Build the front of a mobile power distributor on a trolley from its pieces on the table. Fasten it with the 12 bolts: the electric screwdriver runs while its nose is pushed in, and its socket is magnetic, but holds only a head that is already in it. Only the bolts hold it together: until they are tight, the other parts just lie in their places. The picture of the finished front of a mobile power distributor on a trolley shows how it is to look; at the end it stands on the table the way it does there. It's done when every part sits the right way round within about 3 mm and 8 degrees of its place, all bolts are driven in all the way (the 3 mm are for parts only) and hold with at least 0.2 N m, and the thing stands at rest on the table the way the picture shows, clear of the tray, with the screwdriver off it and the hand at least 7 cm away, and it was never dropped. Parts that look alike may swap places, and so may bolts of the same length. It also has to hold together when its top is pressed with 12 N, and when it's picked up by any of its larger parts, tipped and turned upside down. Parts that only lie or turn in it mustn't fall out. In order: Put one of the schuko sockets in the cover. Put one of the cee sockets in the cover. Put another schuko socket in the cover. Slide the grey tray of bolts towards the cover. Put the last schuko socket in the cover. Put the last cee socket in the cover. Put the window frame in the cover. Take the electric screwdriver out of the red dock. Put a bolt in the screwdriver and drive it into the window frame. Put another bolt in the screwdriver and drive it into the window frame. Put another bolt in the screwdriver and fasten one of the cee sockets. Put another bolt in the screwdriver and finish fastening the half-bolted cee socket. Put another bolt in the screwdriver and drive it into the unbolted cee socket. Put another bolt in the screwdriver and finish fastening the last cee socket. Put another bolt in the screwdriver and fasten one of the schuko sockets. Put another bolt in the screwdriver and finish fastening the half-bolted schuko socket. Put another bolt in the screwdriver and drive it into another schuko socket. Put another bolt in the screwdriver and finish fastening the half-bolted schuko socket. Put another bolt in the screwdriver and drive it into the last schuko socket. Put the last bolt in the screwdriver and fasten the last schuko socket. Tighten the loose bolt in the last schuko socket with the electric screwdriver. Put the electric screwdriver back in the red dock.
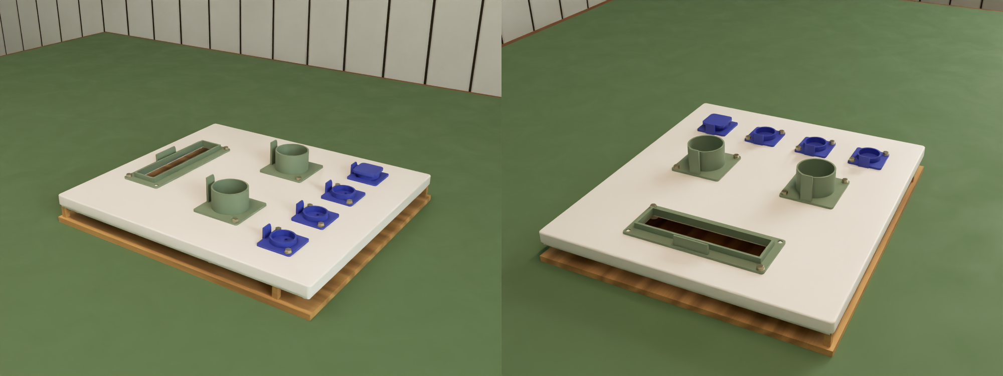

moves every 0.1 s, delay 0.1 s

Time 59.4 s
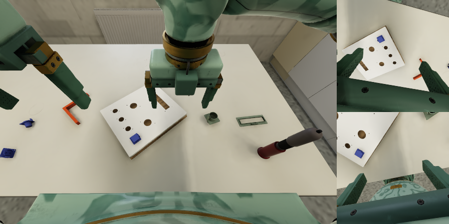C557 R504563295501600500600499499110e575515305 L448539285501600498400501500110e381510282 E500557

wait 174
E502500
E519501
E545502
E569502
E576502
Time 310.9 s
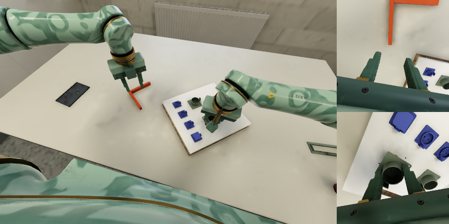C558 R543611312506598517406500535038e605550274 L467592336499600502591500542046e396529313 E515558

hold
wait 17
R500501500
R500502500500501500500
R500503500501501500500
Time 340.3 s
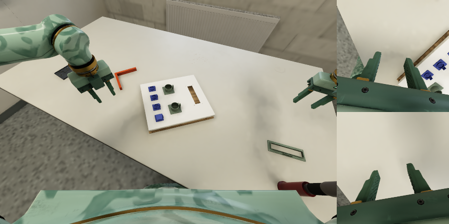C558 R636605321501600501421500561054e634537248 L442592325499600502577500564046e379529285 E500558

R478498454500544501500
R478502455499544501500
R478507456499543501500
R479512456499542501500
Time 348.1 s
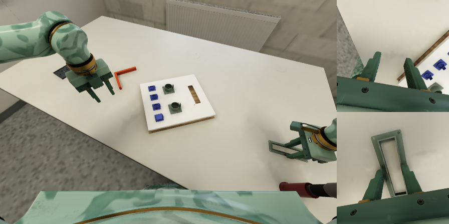C558 R619627282501600500532500595036e636531223 L442591324499600502577500564046e379529284 E500558

R496481508500496500500
R493477515500492500500
R488475524500487500500
R483475531500482500500
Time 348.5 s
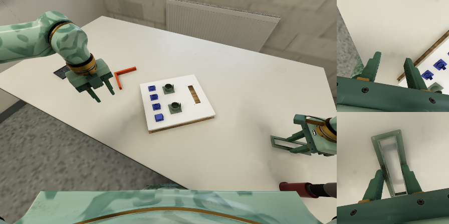C558 R616618288501600500521499598036e636531225 L442591324499600502577500564046e379529284 E500558

R478479536500479500500
R474484538500478500500
R469490537500477500500
R464494534500475500500
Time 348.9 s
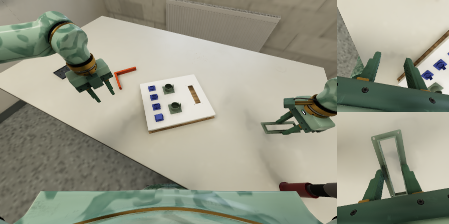C558 R605611304500600500488500599036e635537241 L442591324499600502577500564046e379528284 E500558

R459497529501474500500
R455498524501474500500e488508542
R453499521500473500500
R452499519500471500500
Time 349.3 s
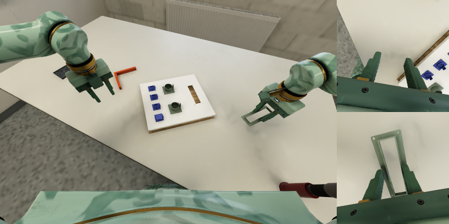C558 R586609316501600501450500587036e630541260 L442591324499600502577500564046e379528284 E500558

R451500519500470501500
R452499520501471501500
R454499523501471501500
R457499527500471500500
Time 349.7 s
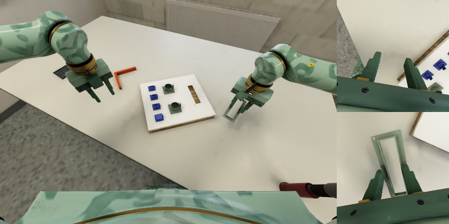C558 R566610326500600501418499557036e619544279 L442591324499600502577500564046e379528284 E500558

R458500531500471500500
R458500532501471501500
R458500532501471501500
R459501532501472500500
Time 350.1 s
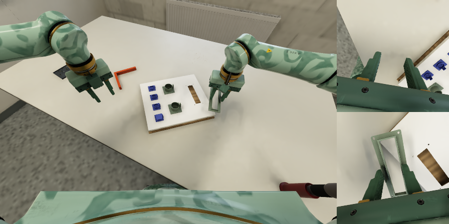C558 R547610340499600500401500516036e603543295 L442591324499600502577500564046e379528284 E500558

R462502530501474500500
R467505526501477501500
R475508520501482501500
R483511514501488501500
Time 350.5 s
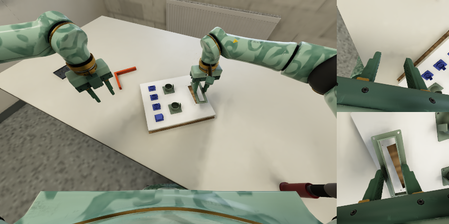C558 R533612351499600499402499481036e586543304 L442591324499600502577500564046e379528284 E500558

R491512508501493500500
R497512503
R500509500
hold
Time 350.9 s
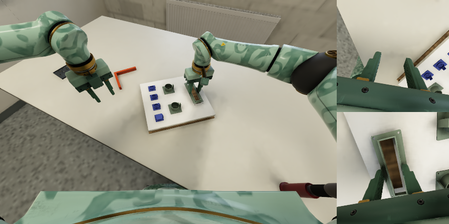C558 R530617353500600500403500475036e582546305 L442591324499600502577500564046e379528284 E500558

R501500500
hold
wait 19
R501500499
R502501499
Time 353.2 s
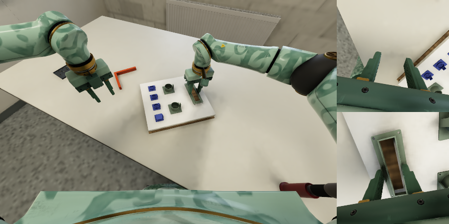C558 R530617354499600500403500475036e582546305 L442591324499600502577500564046e379528284 E500558

R503503499
R503504499501500499500
R502503500
R501502500500501500500
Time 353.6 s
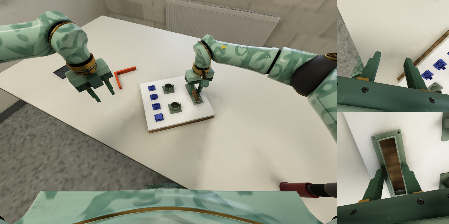C558 R531619353500600501403501475036e583546304 L442591324499600502577500564046e379528284 E500558

R500502499
R500503499
R500503499
R500499500
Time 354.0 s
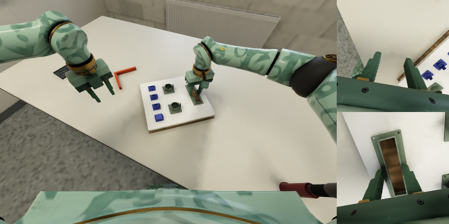C558 R531619354500600501403500476037e583547304 L442591324499600502577500564046e379528284 E500558

hold
hold
hold
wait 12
R500500499500500500515
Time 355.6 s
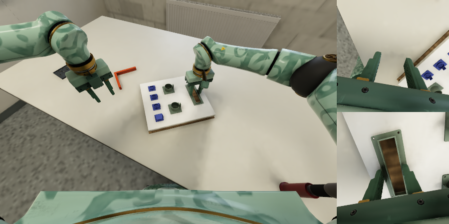C558 R531619354500600501403500476036e583547304 L442591324499600502577500564046e379528284 E500558

hold
hold
hold
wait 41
R500497500
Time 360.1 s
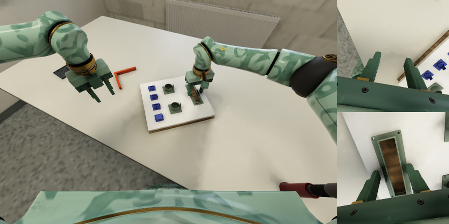C558 R531620353500600500403500476051e583547304 L442591324499600502577500564046e379528284 E500558

R501490499
R503482496
R508475492
R514471486
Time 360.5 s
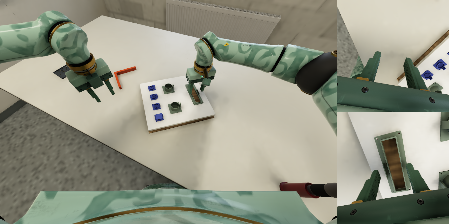C558 R533613352500600501403500476051e586543304 L442591324499600502577500564046e379528284 E500558

R521472479
R527475473
R532478469
R533480467
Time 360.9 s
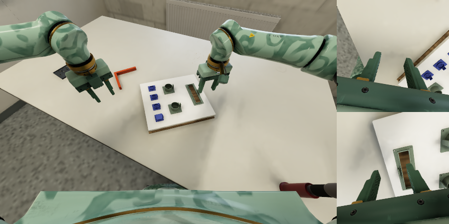C558 R544602341500600501403500476051e601536297 L442591324499600502577500564046e379528284 E500558

R532483467
R530484469499500501500
R524486475
R517489482
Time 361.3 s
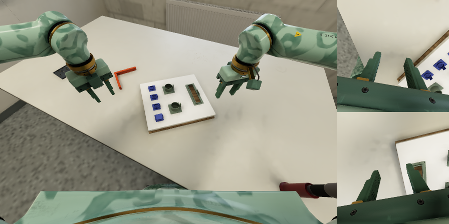C558 R556595329499600501403499476051e615533285 L442591324499600502577500564046e379528284 E500558

R509494490
hold
hold
hold
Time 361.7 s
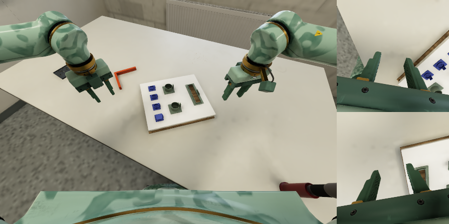C558 R558593326499600501403499476051e617532283 L442591324499600502577500564046e379528284 E500558

hold
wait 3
B499504495
B496512487
B494522477
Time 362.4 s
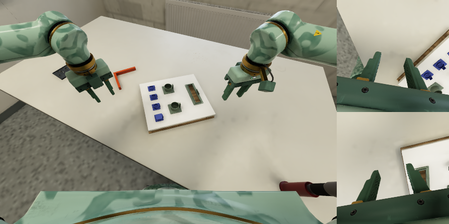C558 R558594326499600500403499476051e616532283 L441591324498600502577500564046e378528284 E500558

B492530467
B490537459
B489543452
B488548447
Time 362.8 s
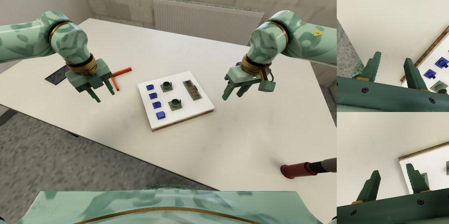C558 R558594326499600501403499476051e616532283 L441591324499600502577500564046e379528284 E500558

B487551445
B487551445
B487550446
B488546450
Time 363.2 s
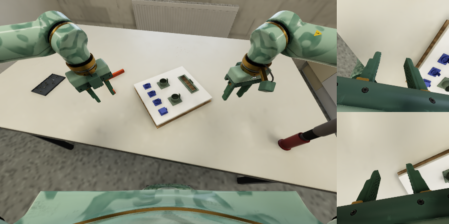C558 R558594326499600501403499476051e617532283 L442591324499600502577500564046e379528284 E500558

B489541455
B491534463
B493526471
B495517481
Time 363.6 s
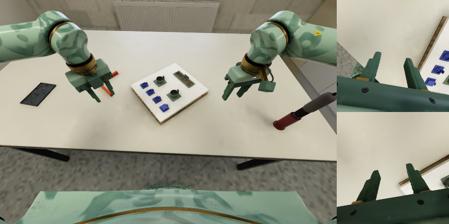C558 R559593327499600501403499476051e617532283 L442591324499600502577500564046e379528284 E500558

B498508492
hold
hold
R500500500
